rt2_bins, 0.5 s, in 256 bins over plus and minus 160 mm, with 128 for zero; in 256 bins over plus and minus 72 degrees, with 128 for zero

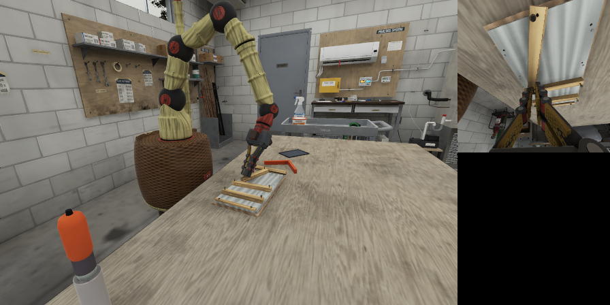R 440 -87 819, -18 -54 -82, 95 -31 0, 6. Base. Camera 712 -817 1141, -41 86 -29, 91 42 -3

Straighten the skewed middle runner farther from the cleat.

0 128 127 128 138 125 128 248 128 128 128
